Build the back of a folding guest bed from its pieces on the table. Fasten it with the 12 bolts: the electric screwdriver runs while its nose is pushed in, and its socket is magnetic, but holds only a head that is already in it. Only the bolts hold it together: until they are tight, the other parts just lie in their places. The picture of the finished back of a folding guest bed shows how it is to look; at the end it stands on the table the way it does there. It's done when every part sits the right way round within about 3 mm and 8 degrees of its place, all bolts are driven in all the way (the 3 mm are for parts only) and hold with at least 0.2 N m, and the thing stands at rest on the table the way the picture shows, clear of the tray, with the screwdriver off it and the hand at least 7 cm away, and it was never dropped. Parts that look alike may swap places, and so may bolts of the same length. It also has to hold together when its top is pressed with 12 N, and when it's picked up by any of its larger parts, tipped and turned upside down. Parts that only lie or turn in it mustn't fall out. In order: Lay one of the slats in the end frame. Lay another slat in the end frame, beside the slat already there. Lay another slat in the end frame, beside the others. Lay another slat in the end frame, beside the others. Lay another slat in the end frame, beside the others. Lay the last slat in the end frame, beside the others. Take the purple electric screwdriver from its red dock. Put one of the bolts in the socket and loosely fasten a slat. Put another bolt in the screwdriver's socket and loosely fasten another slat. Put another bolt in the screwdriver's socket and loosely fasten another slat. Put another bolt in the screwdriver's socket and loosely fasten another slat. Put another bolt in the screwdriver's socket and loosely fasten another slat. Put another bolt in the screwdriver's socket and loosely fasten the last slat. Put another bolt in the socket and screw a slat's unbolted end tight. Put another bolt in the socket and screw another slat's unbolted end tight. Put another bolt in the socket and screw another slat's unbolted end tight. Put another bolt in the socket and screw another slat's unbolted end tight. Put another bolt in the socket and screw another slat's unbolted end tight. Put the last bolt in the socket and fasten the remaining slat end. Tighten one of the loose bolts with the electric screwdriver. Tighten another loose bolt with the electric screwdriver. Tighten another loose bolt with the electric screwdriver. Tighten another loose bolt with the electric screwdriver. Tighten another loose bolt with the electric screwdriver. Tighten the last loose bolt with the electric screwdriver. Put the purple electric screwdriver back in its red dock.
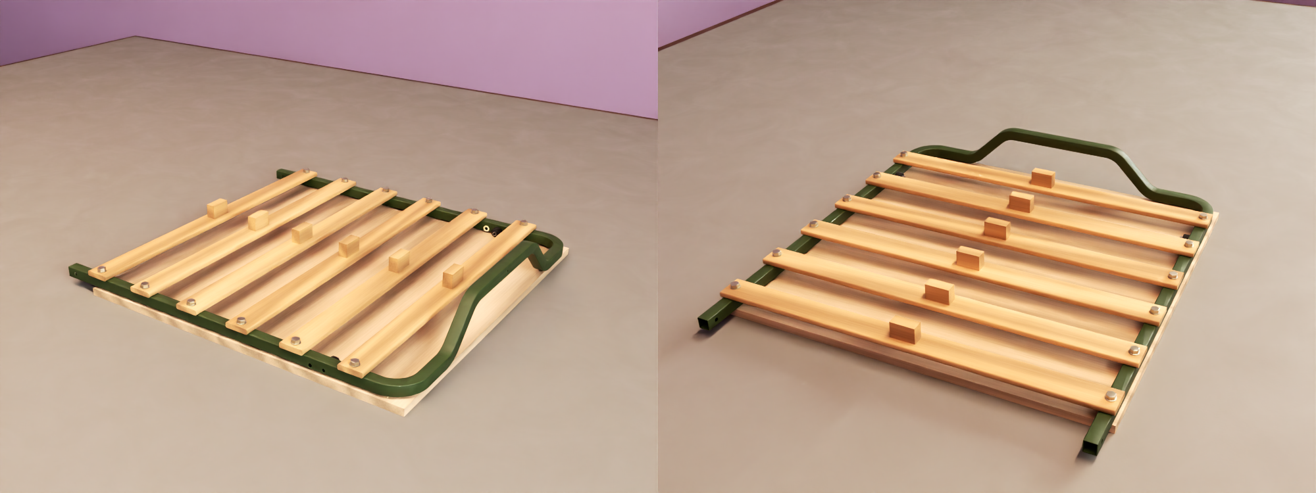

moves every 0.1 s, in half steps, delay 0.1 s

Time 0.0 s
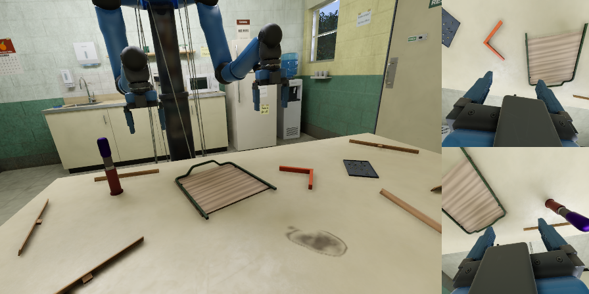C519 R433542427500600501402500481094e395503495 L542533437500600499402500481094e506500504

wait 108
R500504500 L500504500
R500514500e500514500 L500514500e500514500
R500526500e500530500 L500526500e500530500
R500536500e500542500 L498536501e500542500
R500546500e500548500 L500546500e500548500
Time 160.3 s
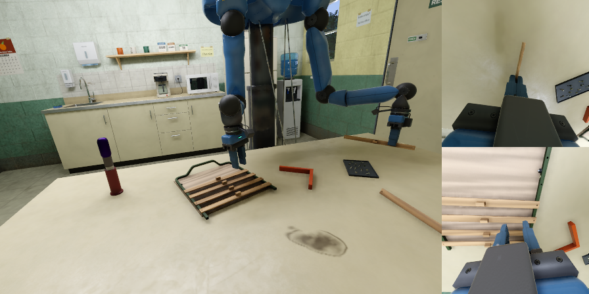C519 R513584433511599498569494572032e516537513 L683591468483598486423478441003e637536532

R596476504497466487500 L407482444480508529500
R598474505496468485503 L410482444480508529500
R599476507496468485500 L410482444481508531500
R596478506497466487500 L409482446481508531500
R595478505497466487500 L409482446481508531500
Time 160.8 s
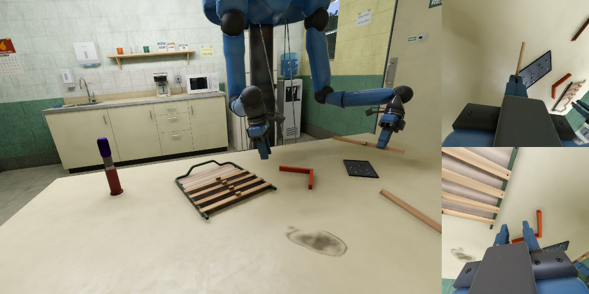C519 R540578435523597500542490590032e519538514 L658586452457585471428448453003e635537532

R596482506496466485503 L409482446481508531500
R598486505496466485497 L409482446481508531500
R599490504497468487500 L408480449483508532500
R600492505497468487500 L414482452484508531500
R600494505496466485507 L422484456486508527500
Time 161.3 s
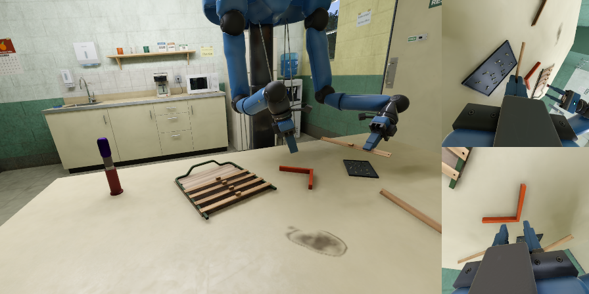C519 R566574438533594506510490599035e523537509 L633581437432564463444423470003e634536528

R599494507496466485500 L437486464489506522500
R597496508496468485500 L454490473493502516500
R596498509497468487500 L474494485495502509500
R594498508497466487500 L491498495
R590496506494468487500
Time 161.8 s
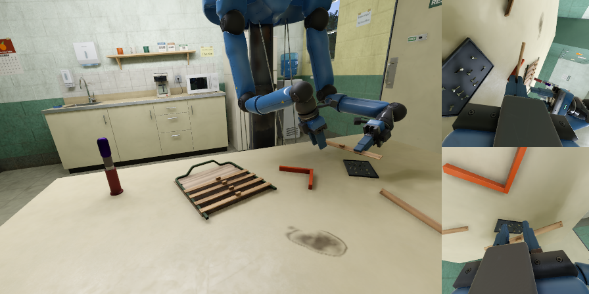C519 R593573441541590515478493597032e530535502 L621579430422550462455413479003e634535523

R582498505495472488500
R565498506497478490500
R545496504498484491500
R527496501499490496500
hold
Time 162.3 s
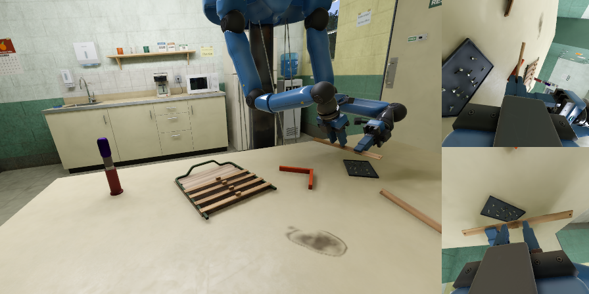C519 R611573442545586523457499590032e538531495 L621579430422550462455413478003e634535523

hold
hold
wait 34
R501500502
R507510505
R514524507500502500500
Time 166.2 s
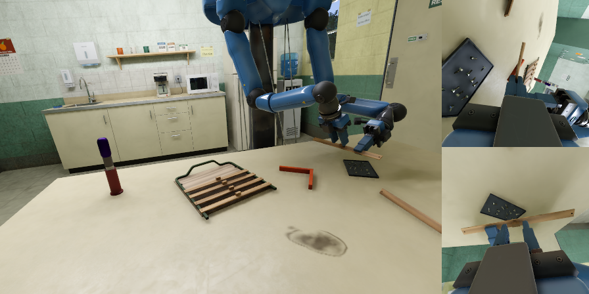C519 R612573442545586523456499590032e539530495 L621579430422550462455413478003e634535523

R515526509
R514522507
R508514504
hold
hold
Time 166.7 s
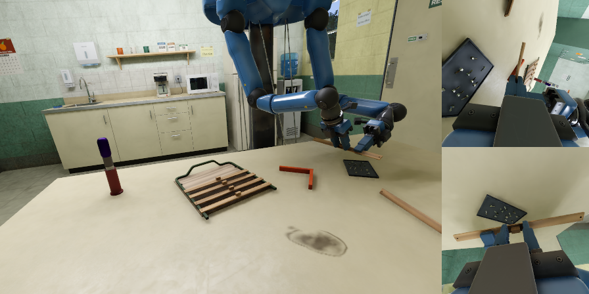C519 R615578444545586522457499590032e540530495 L621579430422550462455414479003e634535523

R500500500500500500468
hold
hold
hold
hold
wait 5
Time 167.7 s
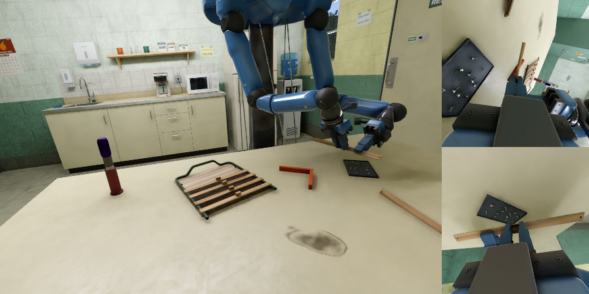C519 R615578444545586522457499590017e540530495 L621579430422550462455413479003e634535523

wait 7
L500498500501500502519
hold
hold
hold
hold
hold
hold
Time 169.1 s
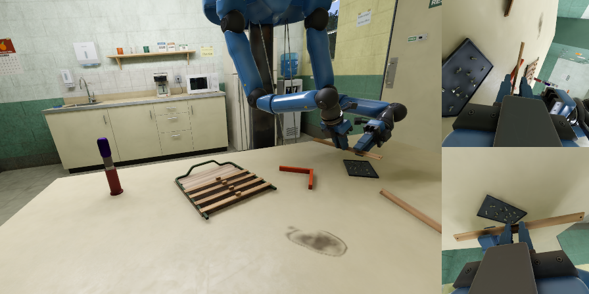C519 R615578444545586522457499590017e540530495 L621579430422550462455413478022e634535523

L507496505
L515488509
L524482514
L531480516
L527484514
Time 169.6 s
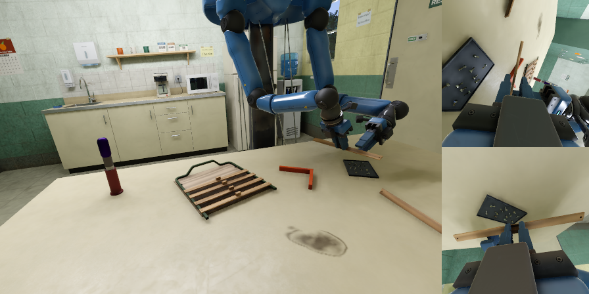C519 R615578444545586522457499590017e540530495 L624577431422550462455413478022e634535524

L520486509
L512492505
hold
hold
hold
hold
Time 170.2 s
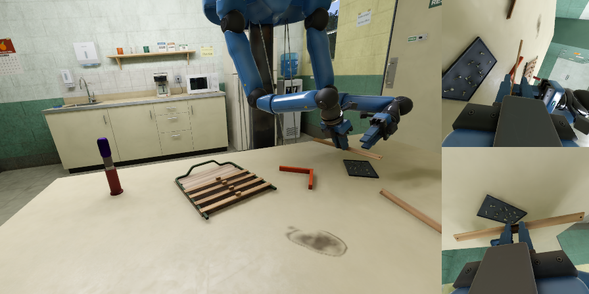C519 R615578444545586522457499590017e540530495 L629574434422550462455413478022e635535525

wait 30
R496500501500502500500 L500500500499500498500
R477500501500508503500 L498502491498500494500
R456498500501514504500 L496506480497500487504
R430498500504522507500 L493510469497500477500
R410500501503528510500 L493514459494500471500
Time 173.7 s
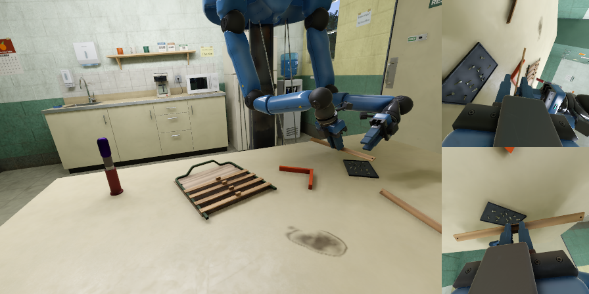C519 R608578444544587519464498593017e537532498 L628575431426555461449416480022e635535524

R402498500505532512500 L493516454495500468500
R401496499506532513500 L492518452495500465500
R398494499506532513500 L492518452493502467500
R398494501504532515500 L495516453493502467500
R398498499504532515500 L495514453492500465500
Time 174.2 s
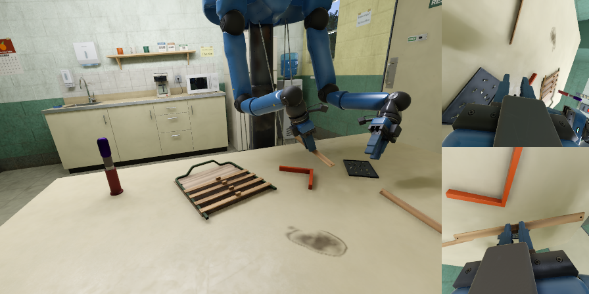C519 R581577443539592510495492599017e526536509 L626580418445573459426435484026e634534518

R398502499505534512500 L495512453492500465500
R395508498505534512500 L493512451495500465504
R395510498504532515500 L493514451495500465500
R396510500504532515500 L493514451493500467500
R396512500504534515500 L496514451493500467500
